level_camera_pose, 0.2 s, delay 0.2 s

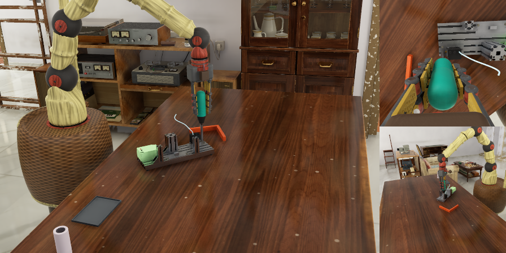R 17 639 1681, -1 100 1, -91 0 -42, 36. Base. Camera 809, -2 39 92, 100 4 0
R504660670499600501409500458036 B500500500

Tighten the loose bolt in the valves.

R504661670500600501409500458026
